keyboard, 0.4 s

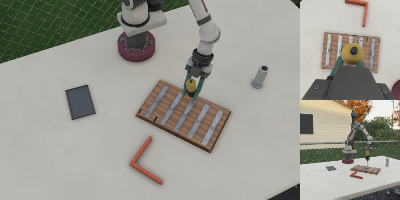R 145 933 654, -18 93 -32, -87 0 50, 32. Camera 1071, 0 83 56, 100 0 0

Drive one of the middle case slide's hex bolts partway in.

> a8 f8 s13 i7 l4 x32
